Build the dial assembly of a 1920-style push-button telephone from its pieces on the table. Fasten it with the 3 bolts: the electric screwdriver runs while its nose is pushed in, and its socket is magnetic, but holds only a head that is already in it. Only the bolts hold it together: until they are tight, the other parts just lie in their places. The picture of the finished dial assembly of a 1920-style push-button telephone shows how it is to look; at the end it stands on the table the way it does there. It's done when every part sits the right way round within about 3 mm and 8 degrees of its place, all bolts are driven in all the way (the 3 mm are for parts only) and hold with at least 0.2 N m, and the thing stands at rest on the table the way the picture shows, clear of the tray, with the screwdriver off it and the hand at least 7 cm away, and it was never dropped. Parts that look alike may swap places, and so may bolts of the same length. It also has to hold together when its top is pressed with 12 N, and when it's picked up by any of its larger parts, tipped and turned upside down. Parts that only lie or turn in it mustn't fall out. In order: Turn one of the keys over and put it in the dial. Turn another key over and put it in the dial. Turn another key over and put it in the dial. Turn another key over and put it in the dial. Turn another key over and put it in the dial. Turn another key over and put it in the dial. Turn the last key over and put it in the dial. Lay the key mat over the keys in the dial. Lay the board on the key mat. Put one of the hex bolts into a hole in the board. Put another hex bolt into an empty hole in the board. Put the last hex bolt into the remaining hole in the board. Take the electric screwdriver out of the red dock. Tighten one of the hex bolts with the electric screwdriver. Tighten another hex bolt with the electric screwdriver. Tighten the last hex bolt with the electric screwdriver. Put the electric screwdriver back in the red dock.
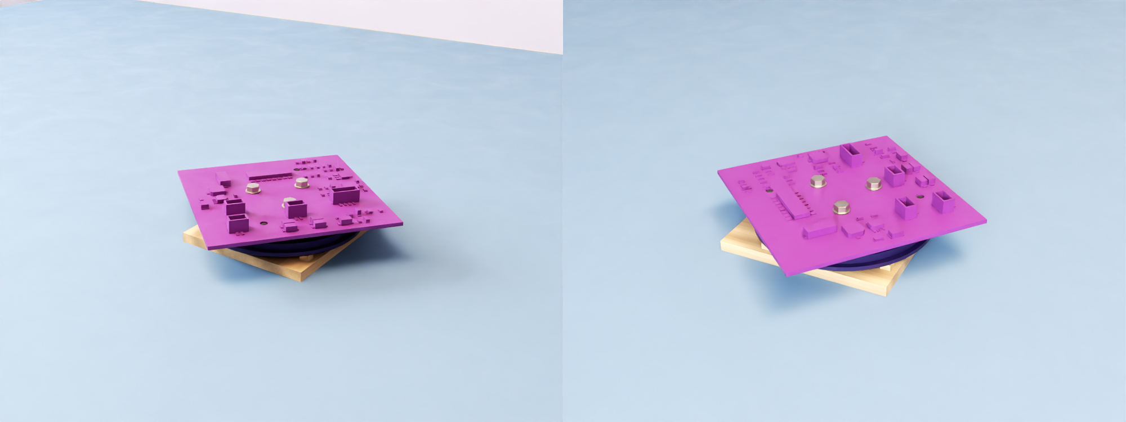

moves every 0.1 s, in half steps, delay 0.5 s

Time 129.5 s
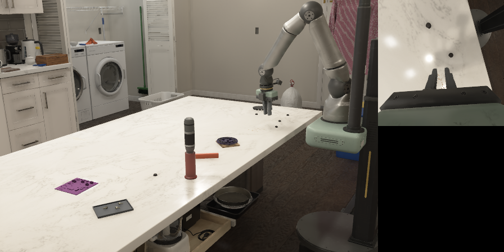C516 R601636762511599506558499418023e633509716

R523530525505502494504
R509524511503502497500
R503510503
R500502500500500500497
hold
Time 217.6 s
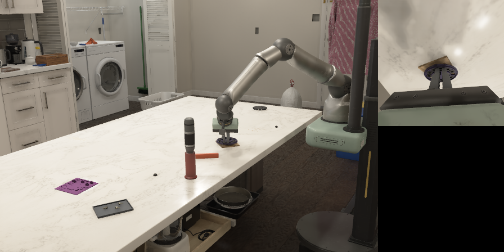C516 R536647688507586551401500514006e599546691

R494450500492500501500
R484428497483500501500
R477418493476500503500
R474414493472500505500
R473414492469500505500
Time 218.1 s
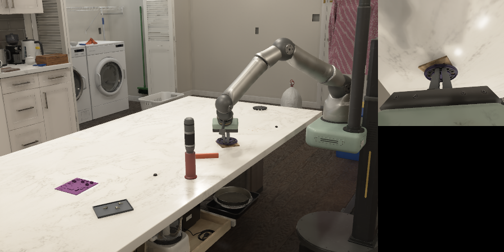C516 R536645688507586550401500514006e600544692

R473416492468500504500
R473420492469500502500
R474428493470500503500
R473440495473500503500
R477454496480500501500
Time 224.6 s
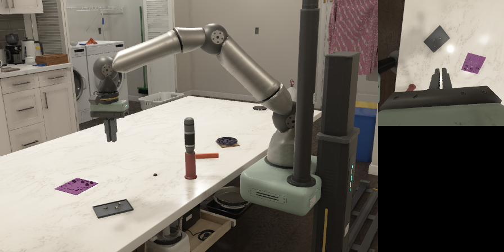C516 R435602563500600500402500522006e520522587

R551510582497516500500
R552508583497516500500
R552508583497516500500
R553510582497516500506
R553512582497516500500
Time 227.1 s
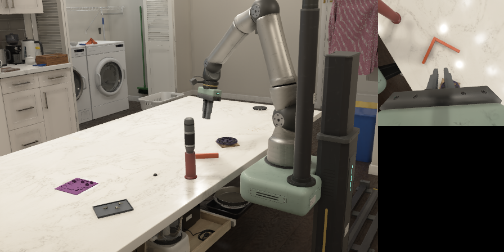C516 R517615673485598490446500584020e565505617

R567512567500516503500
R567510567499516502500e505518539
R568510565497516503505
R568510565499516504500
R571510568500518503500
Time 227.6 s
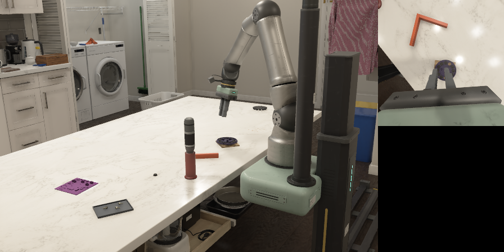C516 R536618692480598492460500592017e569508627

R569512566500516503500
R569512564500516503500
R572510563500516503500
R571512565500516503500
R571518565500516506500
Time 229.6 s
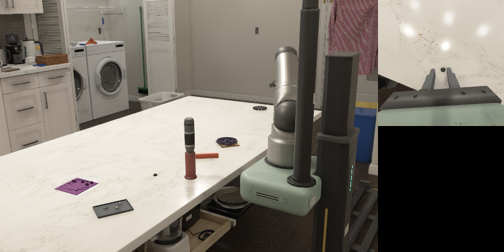C516 R609643756467594505515500599029e600554673

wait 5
R500502500
hold
R500500500
hold
hold
hold
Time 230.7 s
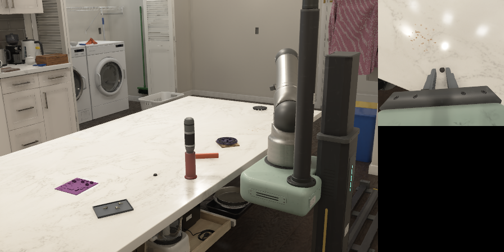C516 R609644756467594506516500599023e600555674

hold
R502508501
R500518503
R500524503
R500520503
R502516501
R500516500
R500514500
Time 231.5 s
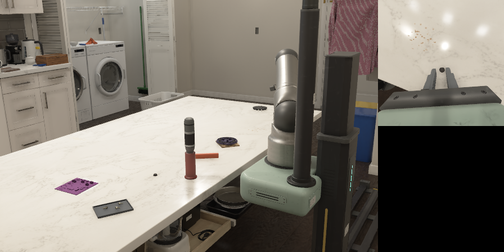C516 R609646756467594505516500599023e600556674

R500510500
hold
R500504500
hold
hold
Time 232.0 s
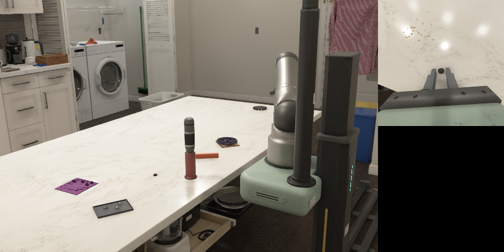C516 R609651756467594506516500599023e601559675

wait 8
R500502503
R500502503500500500497
hold
R500500500500500500497
R500500500498500499497
R500500500500500500497
R500500500500500500497
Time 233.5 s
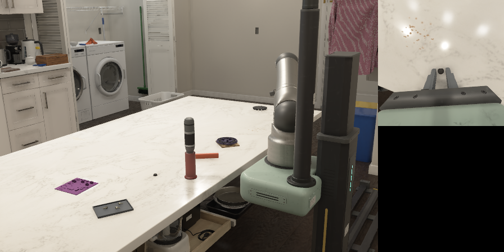C516 R610652757467594506516500599022e601560676

R500500500500500500497
R500502500500500500497
R500500500500500500497
hold
hold
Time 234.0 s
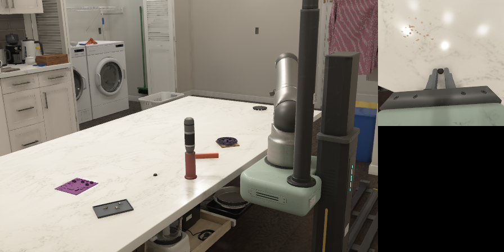C516 R610652757467594505516500599015e601560676

R500498500
R500490500
R500480500
R500482500
R500492500500500500497
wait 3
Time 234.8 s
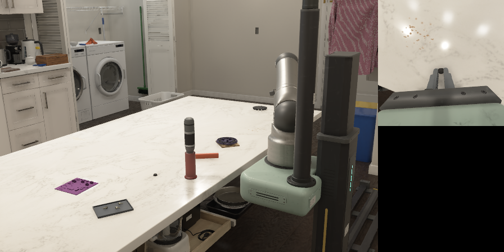C516 R610650757467594505516500599013e600559675

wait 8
R497488497500500497500
R488470492499500492500
R468464482497498482500
R448472471497498470500
R437484463496498462500
R434488463495498461500
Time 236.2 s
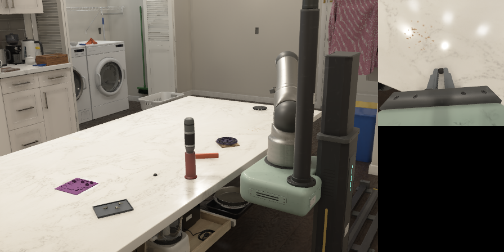C516 R609647757468595505516500599013e600557675

R434492463495498461500e385476473
R432496462495498461500
R429496459496498459500
R433498458494498458500
R432498459495498461500
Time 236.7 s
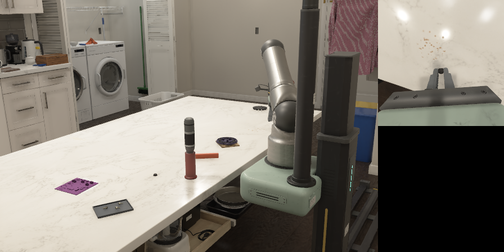C516 R595641749495600501514499599013e578543669

R432502462495498461500
R432502462496498459500
R434502460496498459500
R436502460496498459500
R435506462496498459500
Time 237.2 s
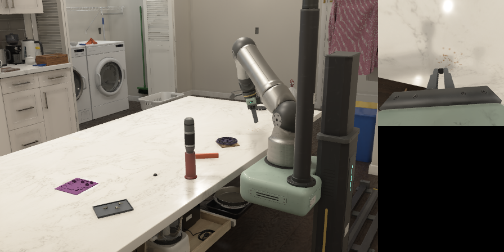C516 R576640738532595497512499599013e548542660

R432510462497498460500
R434512460497498460500e430574468
R442526465496500465500
R450542472497500470500
R471538485499498480500
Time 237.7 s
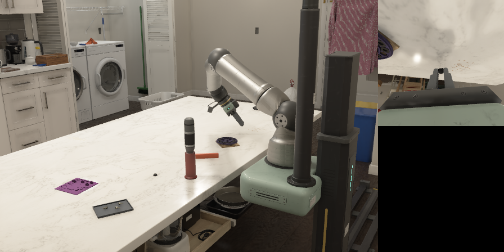C516 R557640728565575494510500600013e524554651

R488522495
R498512499
R498510499
R498508499
R500504500
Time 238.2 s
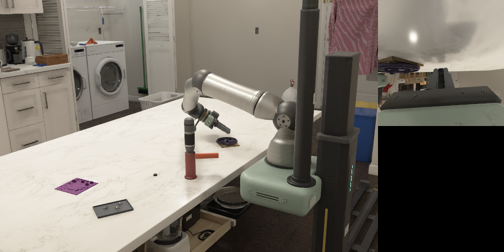C516 R543648720585553493508500600013e510574646

R500502500
R500502500498500499513
hold
R500502500
hold
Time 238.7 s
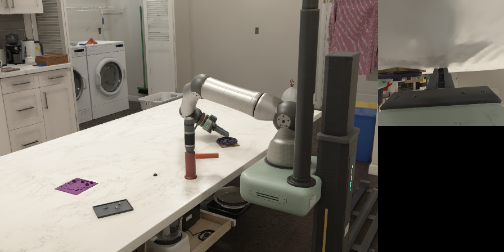C516 R542650720585552493508499600013e510575646

hold
hold
hold
hold
hold
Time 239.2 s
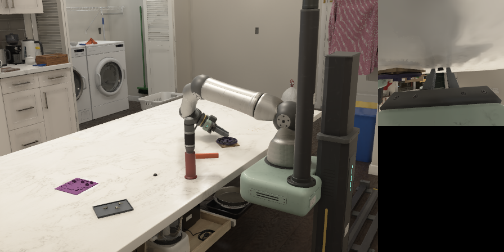C516 R542650720585552493508500600026e510576647

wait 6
R500498500
R500488500
R500480500501500511503
R499486502502500537503
R497494500504498556497
R497500500504496562500
R497502500503498554497
R499504502502500528500
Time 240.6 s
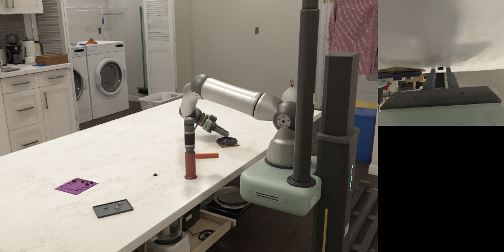C516 R542648720585553493508500600026e511572646

R499508502
R497510500e494506500
R501506498
R500504500
R500504500
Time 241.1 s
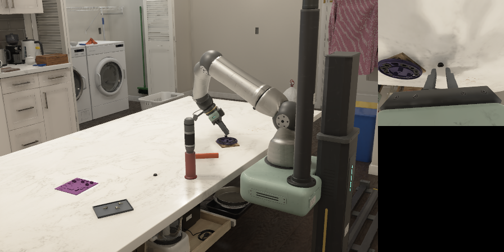C516 R542648720552586497507499600023e522549646

hold
R500502500
R500502500
R500502500
hold
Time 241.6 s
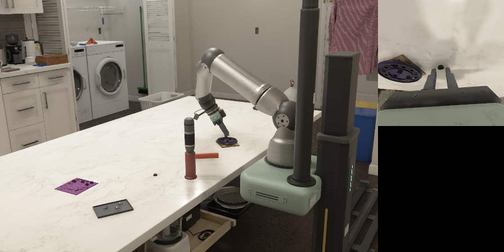C516 R542650720551586497506499600023e521550646

hold
hold
hold
hold
hold
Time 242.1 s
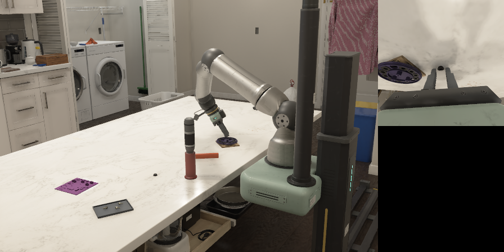C516 R542650720551586497506499600023e521550646

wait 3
R500500500499500502497
hold
R500500500500500500497
hold
R500500500500500500497
hold
R500500500500500500497
R500498500
R500496500
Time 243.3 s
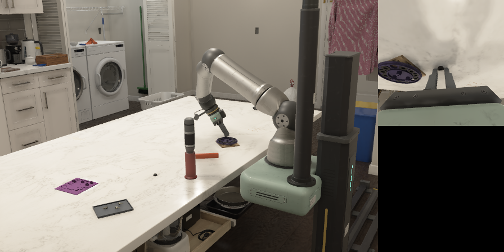C516 R542650720551586497506500600017e522550646

R500488500
R500482500
R501484498
hold
hold
hold
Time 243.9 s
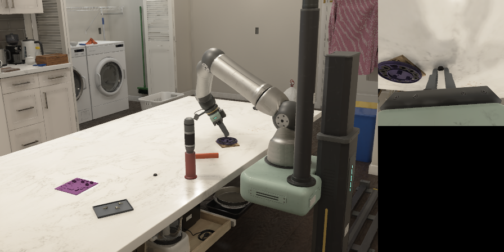C516 R542649720551586497507500600016e522549646

hold
hold
hold
hold
hold
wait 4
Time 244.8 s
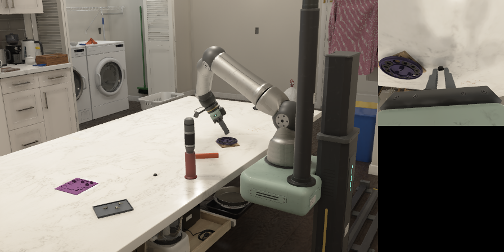C516 R542647720551586497507500600016e522548646

hold
R498492499500500500490
R495476496
R491466486
R481468464500504500500
R470474447500508500500e484476457
R463484439500508500500
R463492439498506499500
R468496443498506499500
R473500449500506500500
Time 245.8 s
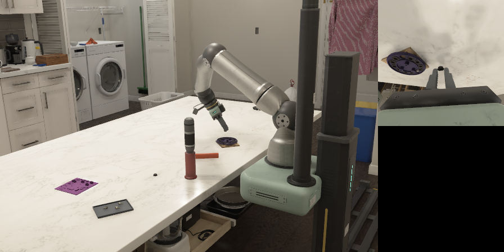C516 R539641716550586496508500600016e522543641

R480504462500504500500
R489504477
R495504490
R498502499499502502500
hold
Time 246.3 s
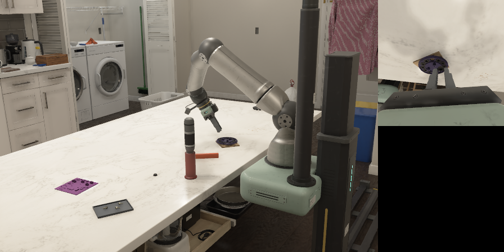C516 R530638700551586494514499599016e518538630

R500500500500500500500
hold
hold
hold
hold
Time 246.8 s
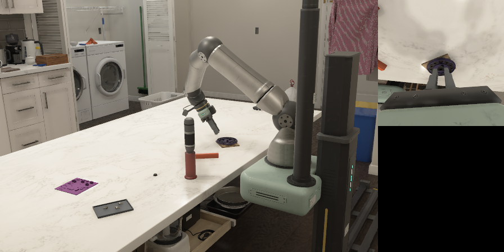C516 R528639697550586492516500599016e518538629

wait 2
R504508501
R511520499
R513526498500502500500
R513524498
R508518499
R504512501
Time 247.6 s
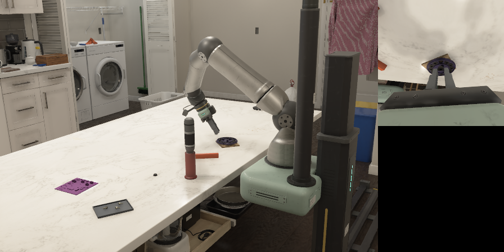C516 R529640697550586492515500599016e518538629

R500508500
hold
R500502500
R500504500
hold
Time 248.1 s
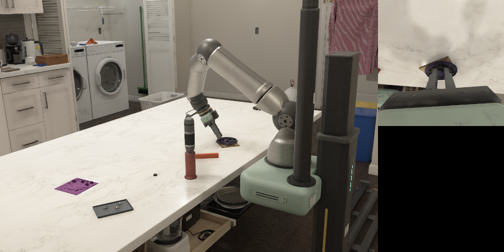C516 R531645697550586492516500599016e517540631

R501502498
R503502500
R502502501
hold
R500502500
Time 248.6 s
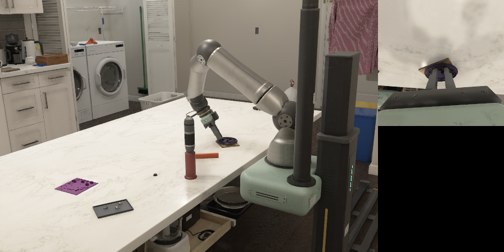C516 R531647697550586492516500599016e517541631

hold
hold
hold
hold
hold
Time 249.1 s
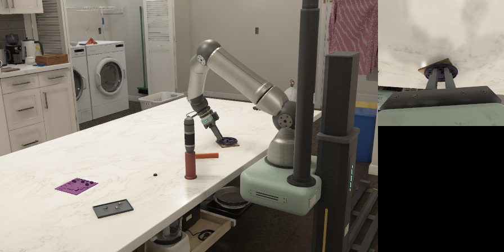C516 R532647697550586492516500599016e517541631

R500500500500500500514
R500500500500500500506
hold
hold
hold
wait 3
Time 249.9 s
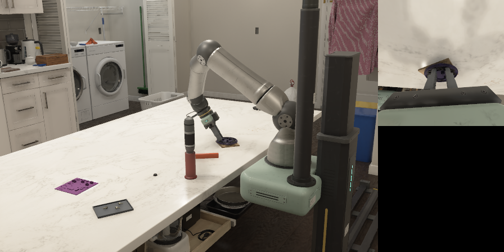C516 R532647697550586492516500599022e517541631

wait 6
R500496500
R497490500500500500486
R497490500
hold
hold
hold
R500504500
R500506500
R500508500
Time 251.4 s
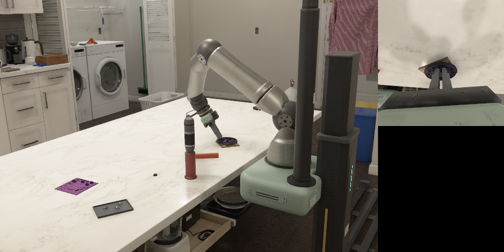C516 R531646697550586492516500599006e517540631

R499508502
R499506502
R500504500
hold
hold
hold
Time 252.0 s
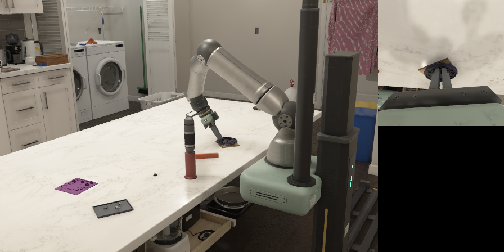C516 R531647697550586492516500599006e517541632

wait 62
R502498501
R502488501
R498458499e506480484
R495422496
R486406495502504501500
R473410498502508504500
R451422495500510506500
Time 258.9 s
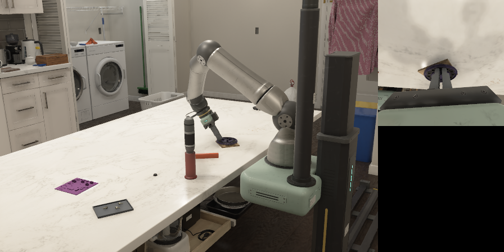C516 R531646697550586492516500599006e517541631

R434436493501514508503
R422450492501516511500
R414462491502518513500
R409474492502518513500e482518500
R406486492505518512503
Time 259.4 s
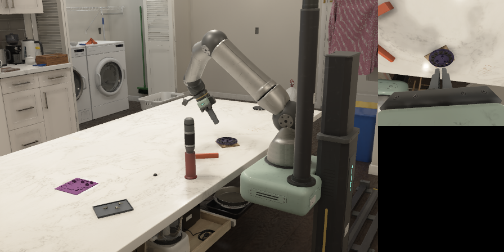C516 R525623696547588491521499598006e522531625

R406492492505520512500
R407494490504520514500
R407498490507520514500
R407500485507520514500
R406500476507520514500
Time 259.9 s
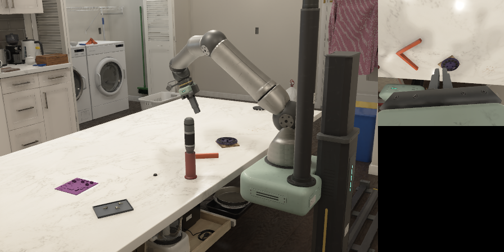C516 R500614695535593487537499593010e519533624

R410502469508522515504
R419502458511524515500
R427502449512526516500e487492451
R438502437512528516500
R451502428514528515503
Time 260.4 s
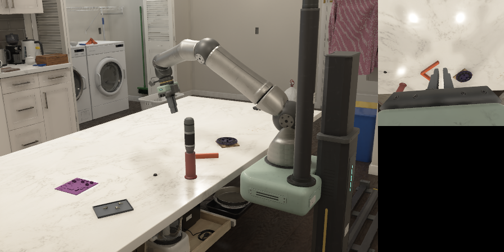C516 R474613691521597487554499584010e514540626

R466500420515526513500
R479498412514524512500
R491496410514524512500
R504498410513522509503e530458409
R511498411512520508500
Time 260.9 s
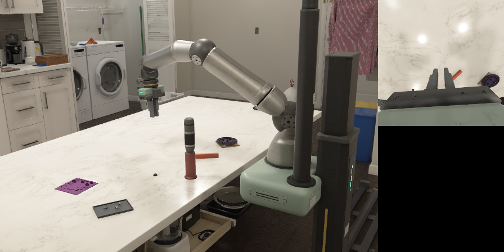C516 R455613676505600496574499567017e511537611

R514498411512520508500
R518502410513520506500
R518508407512518505500
R519514405512518505500
R521520409513520503503e531502416
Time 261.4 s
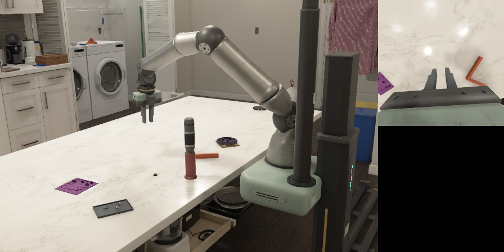C516 R453613651495599509587500549020e518524587

R520530411513518503500
R519540415511516502500
R518552425510516501500
R516570437509514502500
R511578457506508502500
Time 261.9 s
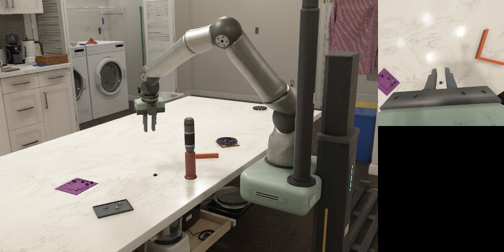C516 R458616625493597523595500531023e528520565

R507578477503504500500
R502568491
R500552497500500500500e477528490
R500530500
R500512500
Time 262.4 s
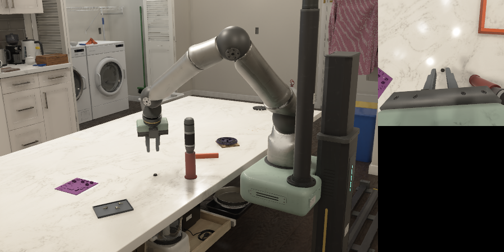C516 R462632606494594532598500519023e529528546

hold
hold
hold
hold
hold
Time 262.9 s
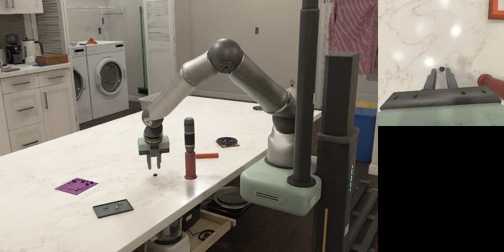C516 R462644605495594533598499518023e524534544

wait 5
R502508501
R503520503
R502524501
R500522500
R500518500
R500516500
R502512501
R502510501
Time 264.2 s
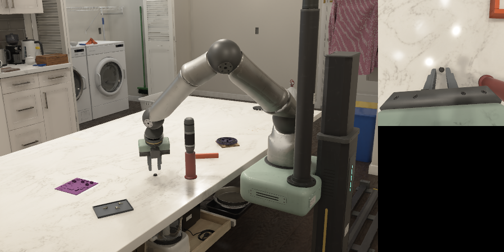C516 R462647605495594533598499518023e522536544

R500506500
hold
R501504498
hold
hold
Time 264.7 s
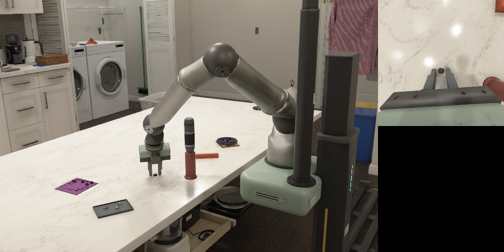C516 R462651605495594533598499518023e520538545

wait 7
R500502500500500500497
hold
R500502500500500500497
hold
R498502499500500500497
hold
R500502500500500500497
hold
